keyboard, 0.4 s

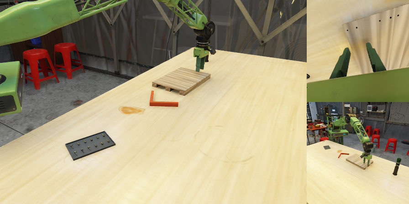R 279 462 1329, -1 100 -1, -60 -1 -80, 45. Base. Camera 506, 0 45 89, 100 0 0

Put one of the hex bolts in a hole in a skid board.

> a20 r24 s27 k1 e12 j3 x33
